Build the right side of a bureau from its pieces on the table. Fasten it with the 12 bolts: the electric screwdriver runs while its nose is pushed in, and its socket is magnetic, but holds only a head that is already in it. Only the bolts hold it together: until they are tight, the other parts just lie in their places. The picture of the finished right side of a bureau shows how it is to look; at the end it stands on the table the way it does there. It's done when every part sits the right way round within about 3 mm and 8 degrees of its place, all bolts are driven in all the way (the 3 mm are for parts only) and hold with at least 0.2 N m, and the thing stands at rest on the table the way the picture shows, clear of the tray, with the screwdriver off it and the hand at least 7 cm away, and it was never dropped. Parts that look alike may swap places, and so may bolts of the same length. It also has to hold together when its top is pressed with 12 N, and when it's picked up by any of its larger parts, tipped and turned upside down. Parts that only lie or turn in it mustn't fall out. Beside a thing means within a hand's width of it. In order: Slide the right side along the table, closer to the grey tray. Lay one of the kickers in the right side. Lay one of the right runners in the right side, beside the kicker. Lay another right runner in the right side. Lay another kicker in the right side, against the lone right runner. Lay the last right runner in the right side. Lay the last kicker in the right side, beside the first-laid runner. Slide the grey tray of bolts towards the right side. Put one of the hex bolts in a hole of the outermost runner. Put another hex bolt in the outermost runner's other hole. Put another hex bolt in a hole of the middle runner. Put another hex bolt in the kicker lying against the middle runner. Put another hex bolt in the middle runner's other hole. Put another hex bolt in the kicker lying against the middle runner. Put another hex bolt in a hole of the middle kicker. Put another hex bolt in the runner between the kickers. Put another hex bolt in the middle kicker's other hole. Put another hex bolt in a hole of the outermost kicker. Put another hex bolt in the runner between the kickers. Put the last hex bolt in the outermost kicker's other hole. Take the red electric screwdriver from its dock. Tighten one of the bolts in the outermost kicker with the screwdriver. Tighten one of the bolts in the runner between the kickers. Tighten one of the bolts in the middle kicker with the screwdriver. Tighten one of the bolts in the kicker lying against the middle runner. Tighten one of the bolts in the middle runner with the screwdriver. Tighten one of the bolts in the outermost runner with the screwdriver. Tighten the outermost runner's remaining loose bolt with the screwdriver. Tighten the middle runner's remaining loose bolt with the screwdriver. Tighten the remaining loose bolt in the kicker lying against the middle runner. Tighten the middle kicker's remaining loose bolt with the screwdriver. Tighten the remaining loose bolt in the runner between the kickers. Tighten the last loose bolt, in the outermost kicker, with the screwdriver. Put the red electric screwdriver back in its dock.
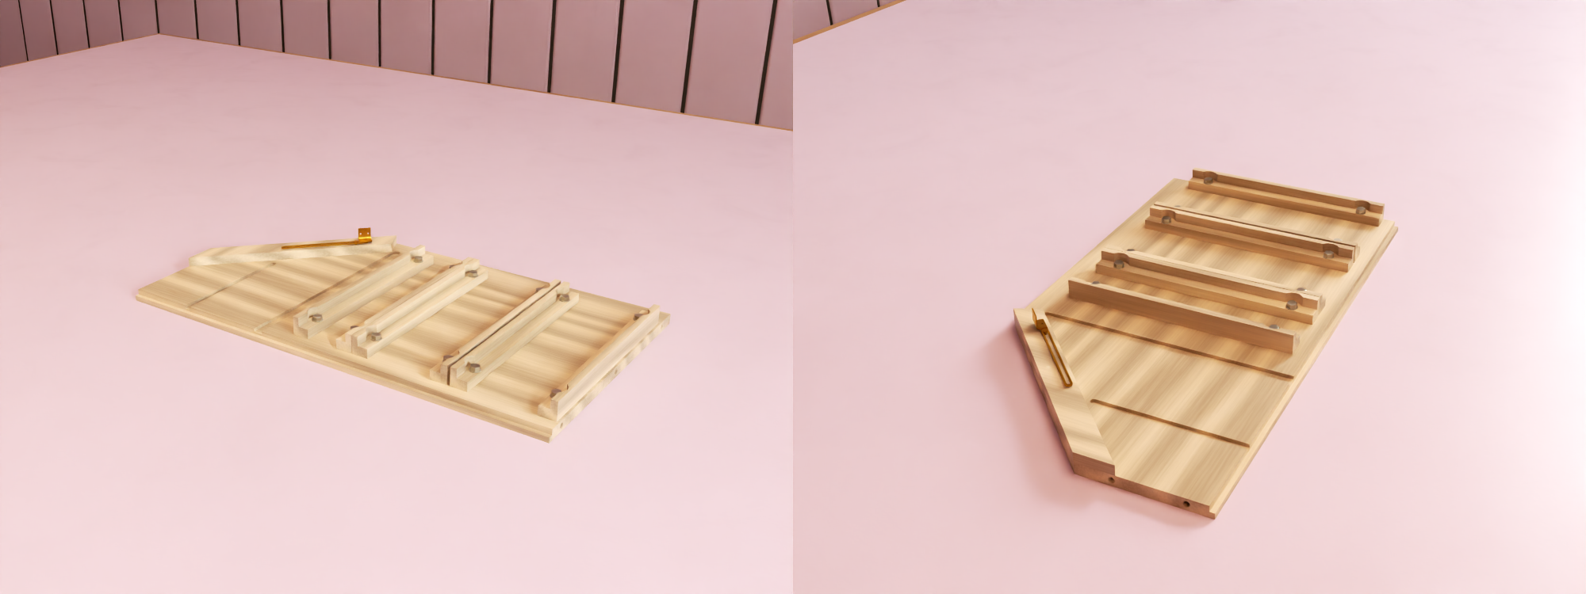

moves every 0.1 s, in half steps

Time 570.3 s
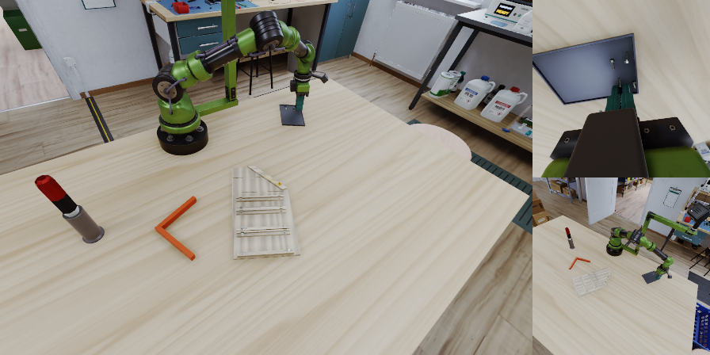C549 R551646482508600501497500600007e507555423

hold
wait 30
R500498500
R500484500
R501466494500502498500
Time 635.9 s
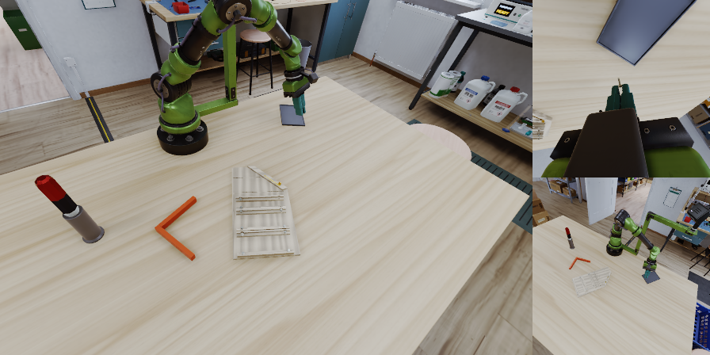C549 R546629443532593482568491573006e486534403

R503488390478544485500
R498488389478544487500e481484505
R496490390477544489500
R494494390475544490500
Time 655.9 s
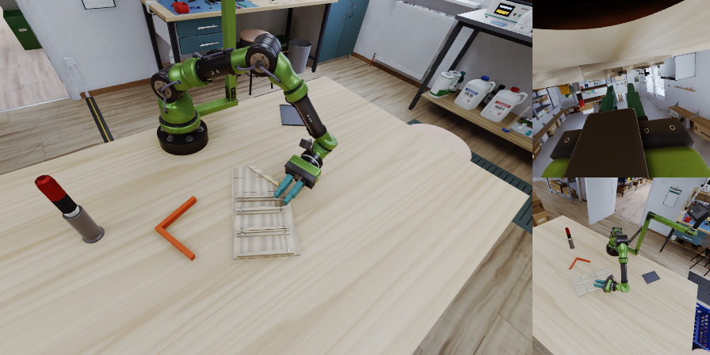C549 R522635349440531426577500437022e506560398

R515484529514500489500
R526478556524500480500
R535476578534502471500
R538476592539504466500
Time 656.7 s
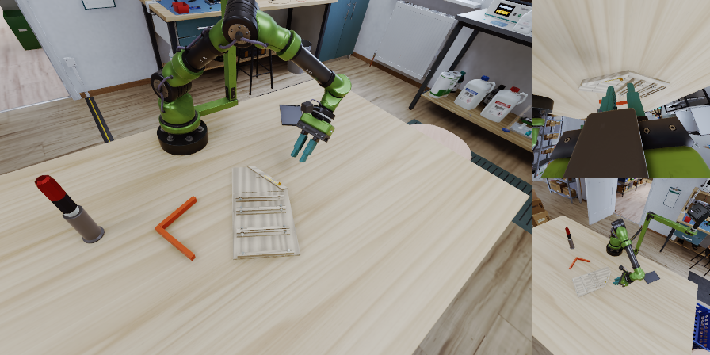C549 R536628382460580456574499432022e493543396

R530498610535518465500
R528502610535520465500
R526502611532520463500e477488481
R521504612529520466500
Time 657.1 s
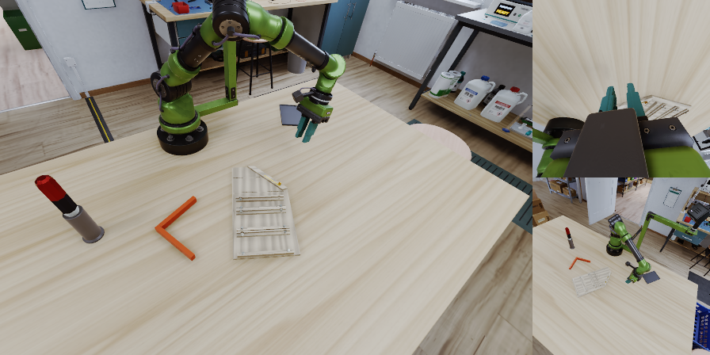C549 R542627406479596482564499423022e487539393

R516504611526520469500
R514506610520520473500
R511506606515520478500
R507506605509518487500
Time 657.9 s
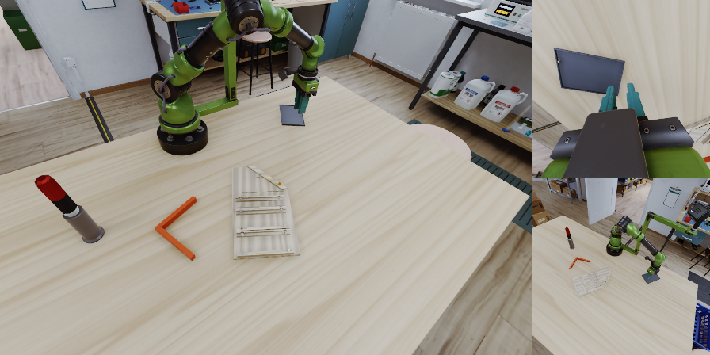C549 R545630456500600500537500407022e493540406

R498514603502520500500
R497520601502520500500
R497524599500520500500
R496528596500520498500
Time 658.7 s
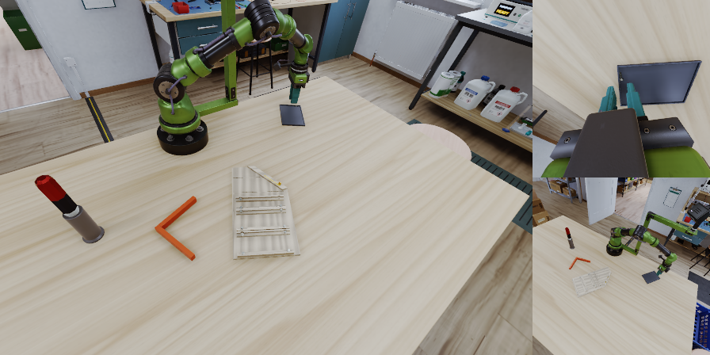C549 R544641488500600500515500401022e504551430

hold
R500500500500500500500
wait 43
R500502500500500500490
R501510496
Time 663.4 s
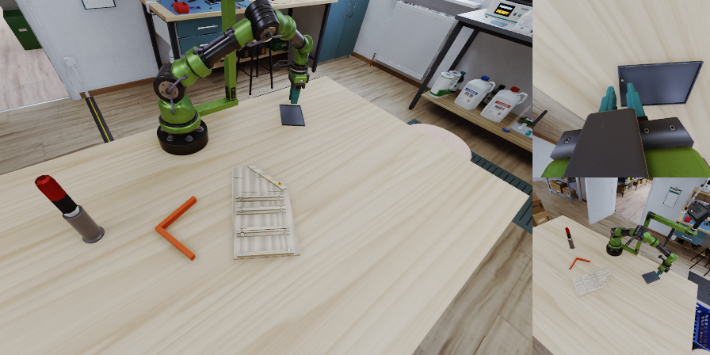C549 R544641488500600500515500401022e504551430

R501518494500498500489e508512492
R501518496
R500516500500498500500
R500512500
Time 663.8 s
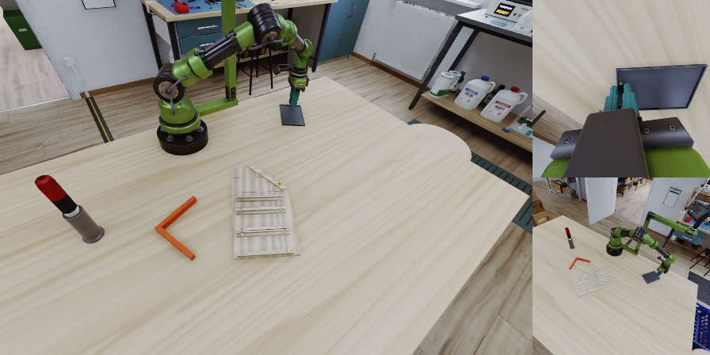C549 R544645487500600500516500401011e506553429

R500508500500498500500
R501504498500494500500
R503502495500488500500
R502500493500482500500
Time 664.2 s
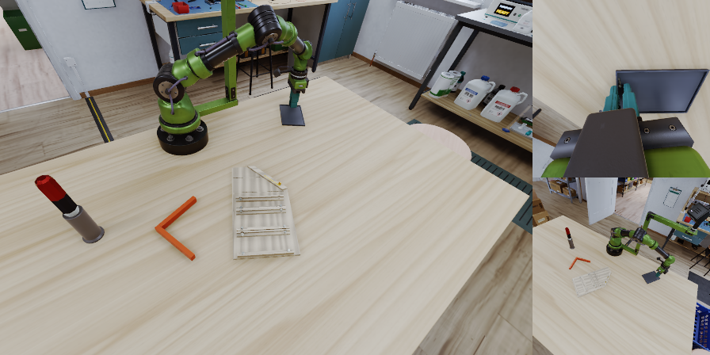C549 R544646487500600500521500402011e506554429

R502500491500474500500
R502500493500470500500
R502500493500468500500
R502500493500468500500
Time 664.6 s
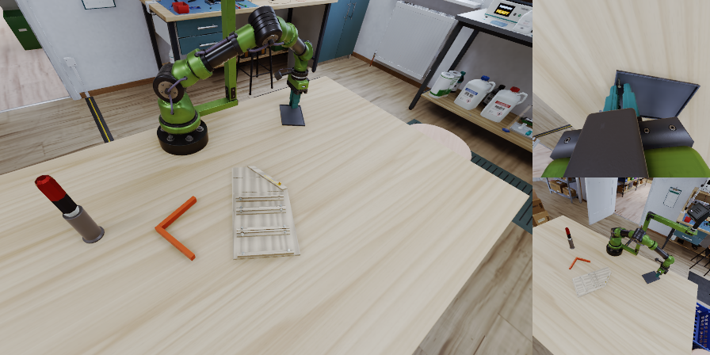C549 R545646485500600500541500409011e506554427

R504500493500468500500
R505500495500468500500
R505500497500468500500
R503500497500468500500
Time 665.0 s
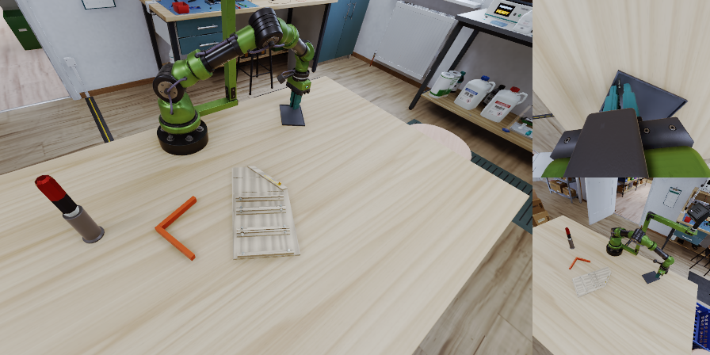C549 R546646484500600500562500421011e507555426

R505502495500468500500
R505502495500470500500
R505500495500472500500
R503500495500476500500
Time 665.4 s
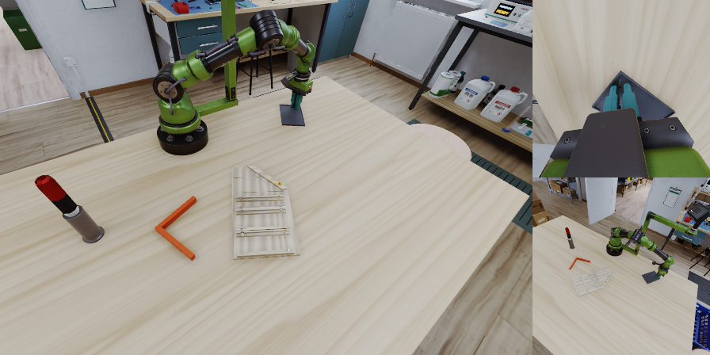C549 R547646483500600501577500436011e507555425

R503500497500482500500
R502500500500488500500e505506495
R500498502500494500505
R499490502
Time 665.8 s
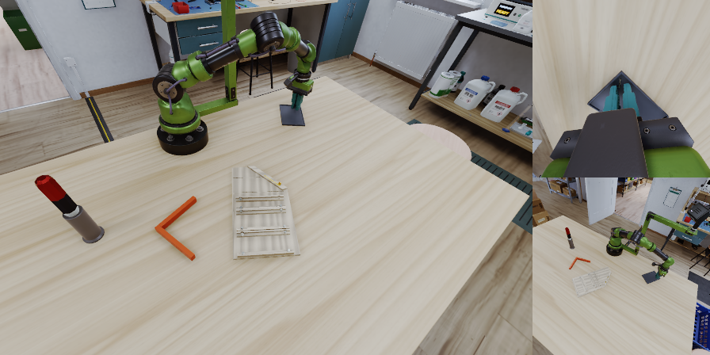C549 R547646483500600501584501446011e508556424

R498482500500504500511
R494478501500512500500
R491480504500518500500
R493488504500514500500
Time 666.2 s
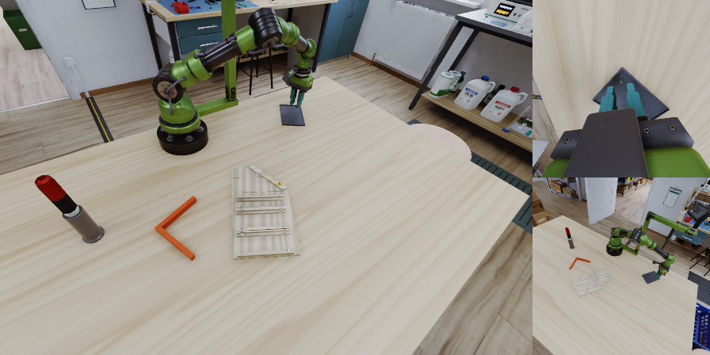C549 R546642483500600501581500441022e506553424

hold
hold
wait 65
R500500500500500500495
R500504500503508503500
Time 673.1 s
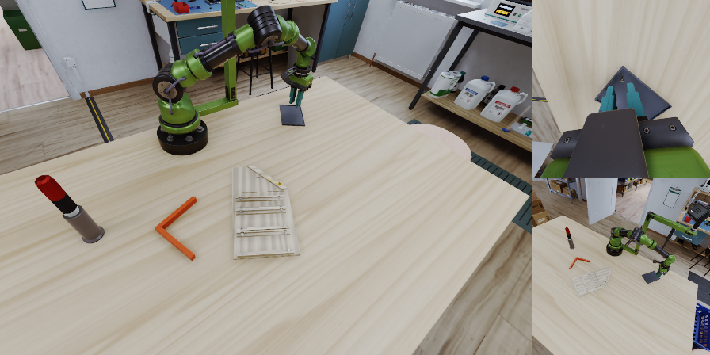C549 R546641484500600501578501437022e506553424

R500508500508522508490
R500512500511530512500
R500514500513530513500
R500516500511522510500
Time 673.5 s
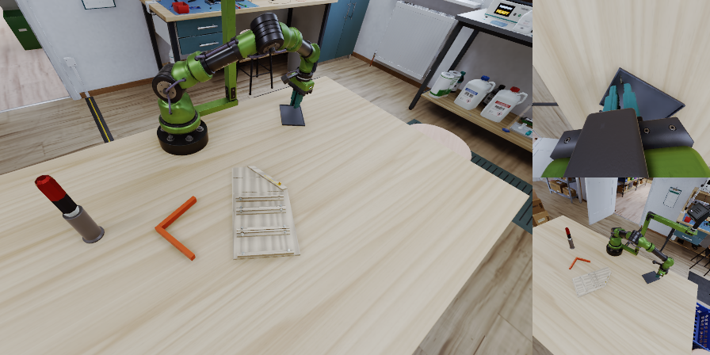C549 R546644483492599510563513423012e508556421

R502514500
R500514500
R500512500500500500500
hold
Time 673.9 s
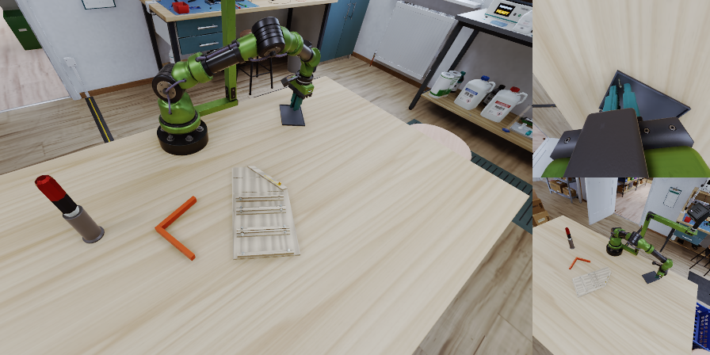C549 R546647483491599511561514422012e509558420

R500504500500500500488
hold
hold
hold
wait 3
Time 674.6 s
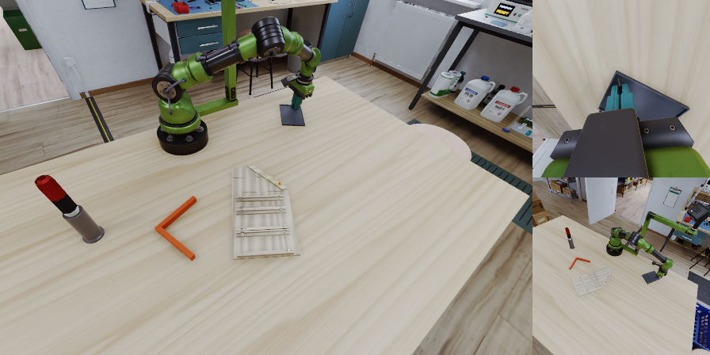C549 R546647483492599511561514422006e509558420

hold
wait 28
R498500500
R500486500
R499468496
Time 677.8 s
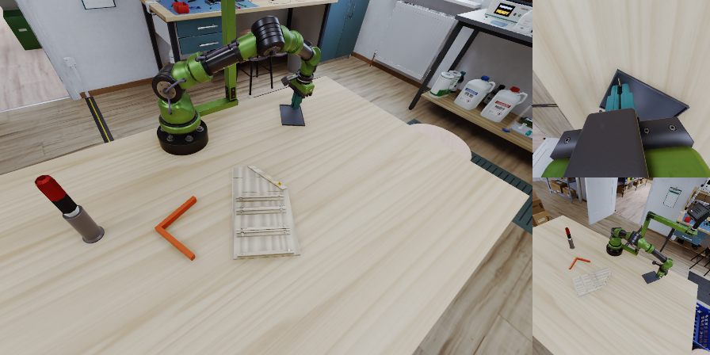C549 R546646483491599511561514422006e508557420

R501454479495498505500
R502450456490494511500
R507454426485490514500e492488485
R508462405480486519500
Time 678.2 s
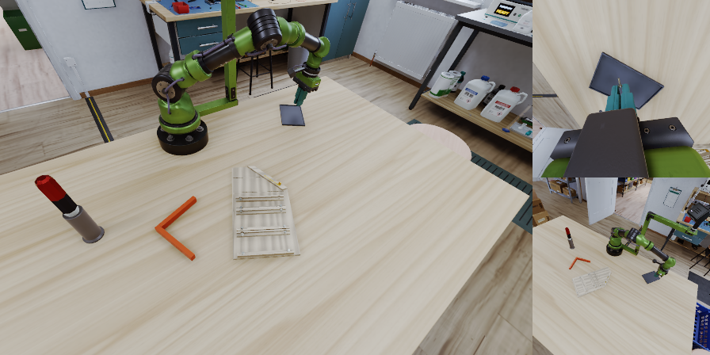C549 R547634471483599502564513424006e506553418

R506470396476486522500
R506474394476486520500
R505478392476484518500
R505482390476484518500
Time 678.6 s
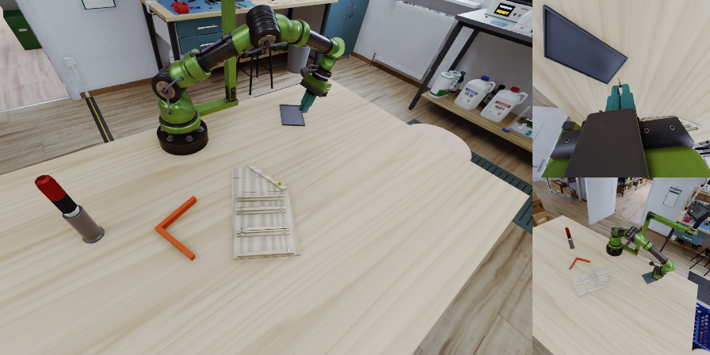C549 R548630451471595486570510429006e505551417

R502484388476486518500
R500484389476486518500
R496488390475486516500
R492490391475486516500
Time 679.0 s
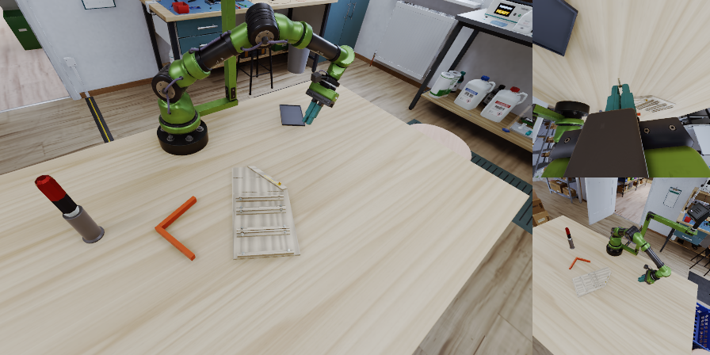C549 R548626425461585464576508436006e504550416

R490494389475486516500e499500486
R488496390475486514500
R484498391475486514500
R483500393475486514500
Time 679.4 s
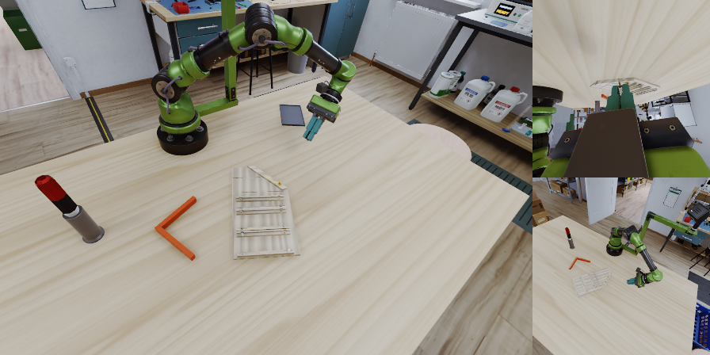C549 R545625401457572445582505443006e503549413

R481502394474486512500
R479502394472486513500
R473504395472486513500
R467508397474486512500e496500474
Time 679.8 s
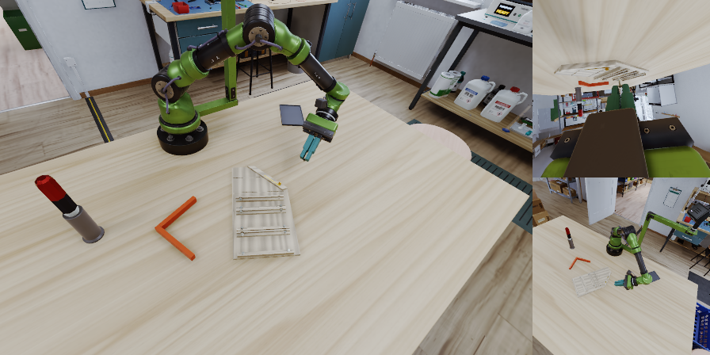C549 R540626378458555428587503451006e502549410

R466512399474486510500
R465518406472486511500
R463522412472486511500
R465524422475488508500
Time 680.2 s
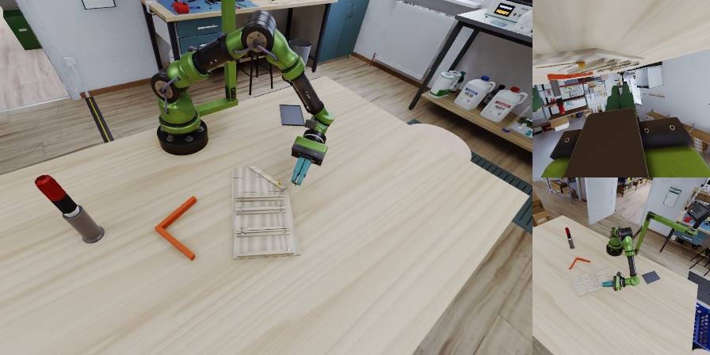C549 R532630358462536415592501460006e502551405

R477526448485492506500
R490522474492496502500
R496512491
hold
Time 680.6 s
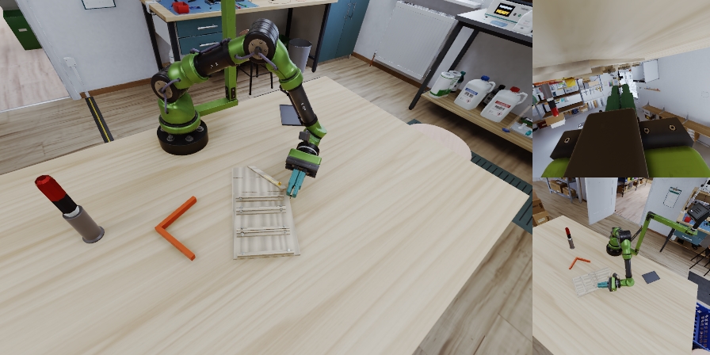C549 R529634352464530412593500462006e504554403

R500500500
hold
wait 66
R493502504
R480504509e494494493
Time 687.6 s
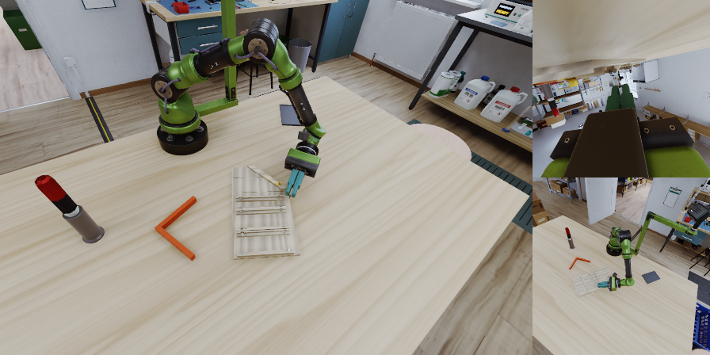C549 R528634353464531412593500462006e504554403

R470504511
R468506512
R476510510
R485514506
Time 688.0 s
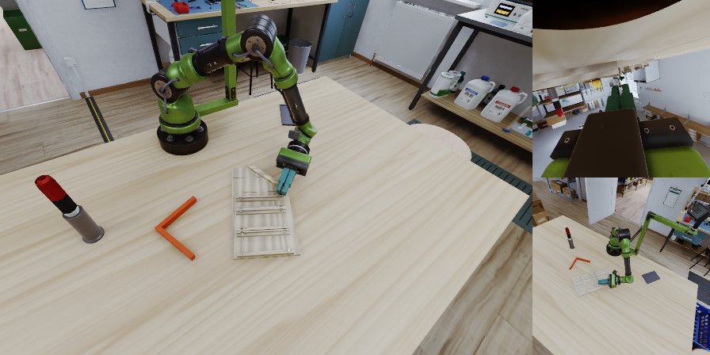C549 R522636355464531412593500462006e502552402

R492514502
R498510500
R500508500
R502506500
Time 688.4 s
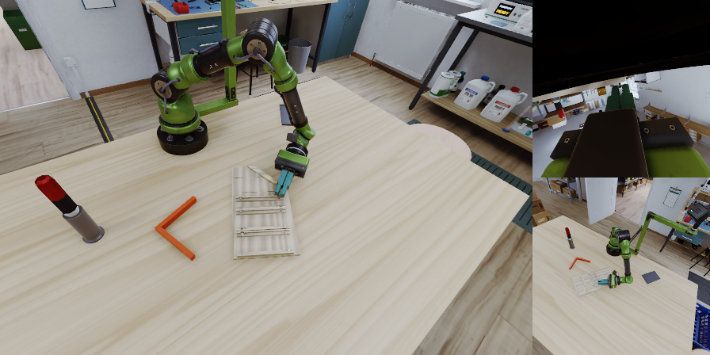C549 R522638355464531412592500462006e503554402

R502504500
R500504500
R500504500
hold
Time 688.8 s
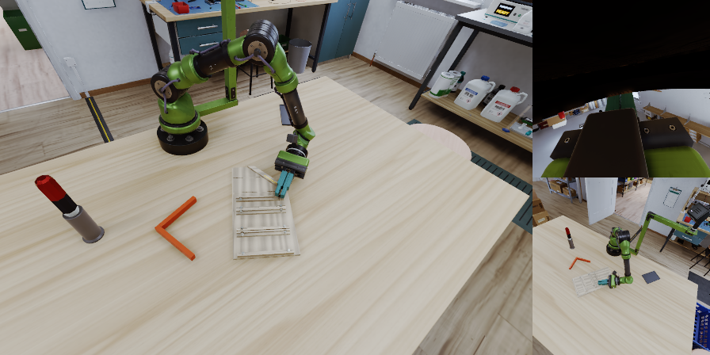C549 R522639355464531412593500462006e504554402

hold
hold
hold
hold
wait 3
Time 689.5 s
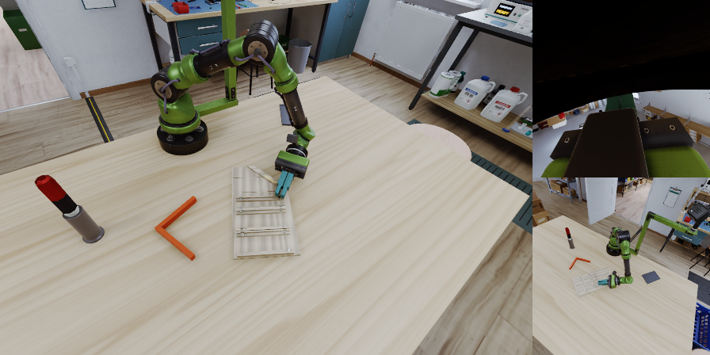C549 R522639355464531412593500462006e504554402

R500502500
hold
hold
hold
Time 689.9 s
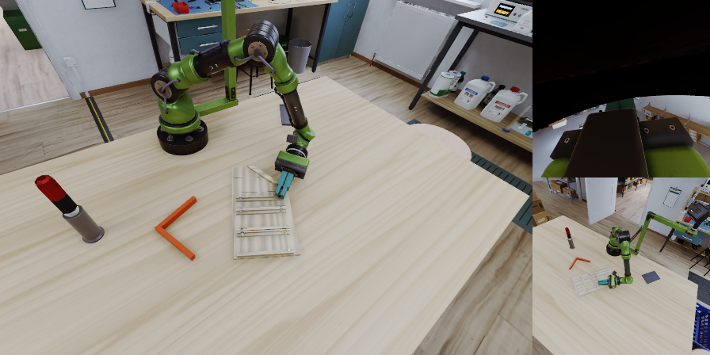C549 R522639355464531412593500462006e504555402

hold
hold
hold
hold
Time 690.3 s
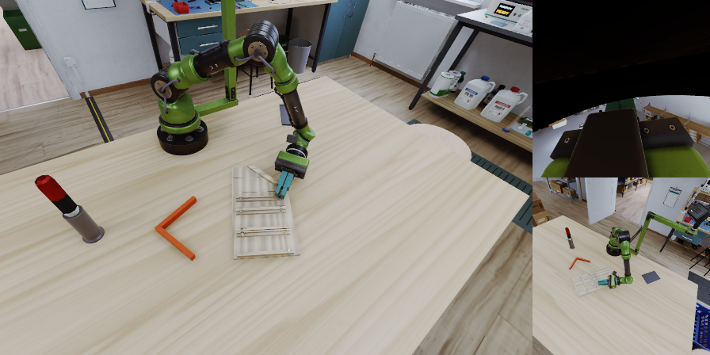C549 R522639355464531412593500462006e504555402

R500500500500500500515
R500500500500500500505
hold
hold
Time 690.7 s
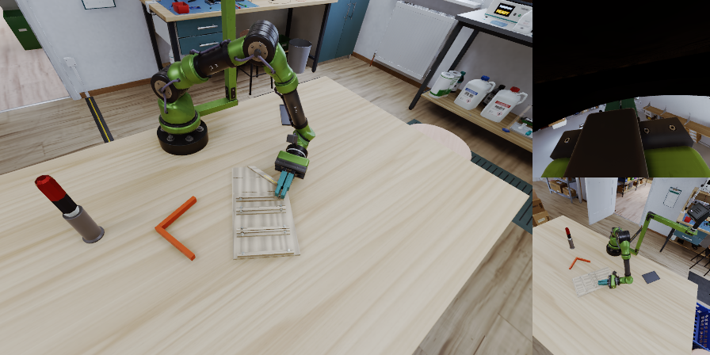C549 R522639355464531412593500462007e504555402

hold
hold
R500498500500500500506
R498490500
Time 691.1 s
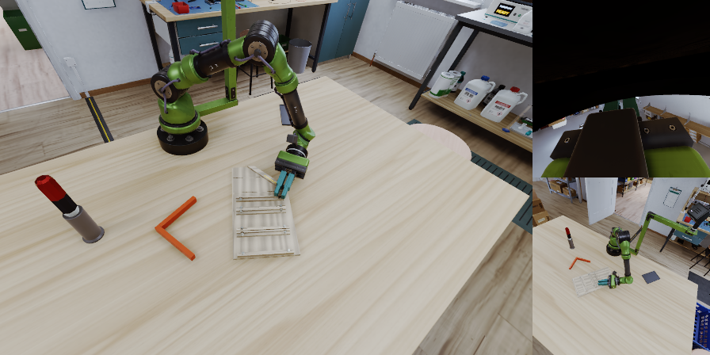C549 R522639355464531412593500462011e504555402

R496484501500500500511
R496484501
R498488500
hold
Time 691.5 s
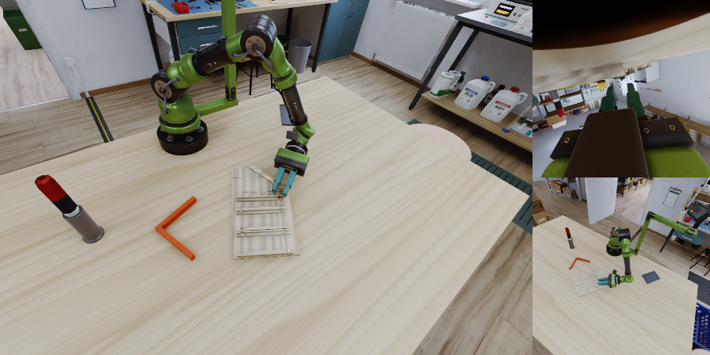C549 R521636355464531412593500462022e502552402

hold
hold
hold
hold
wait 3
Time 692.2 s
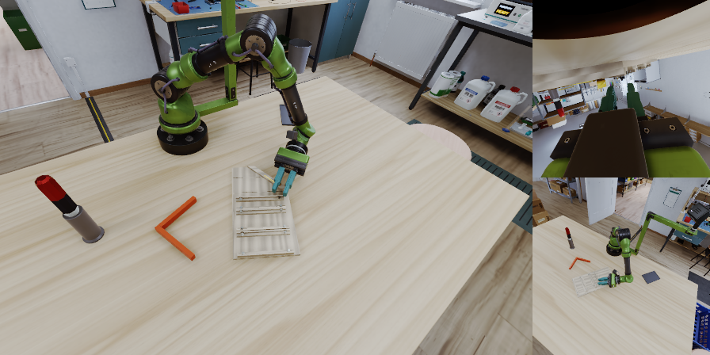C549 R521636355464531412593500462022e502552402

hold
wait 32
R498492499
R493476498502504500500
R477462489507518496504
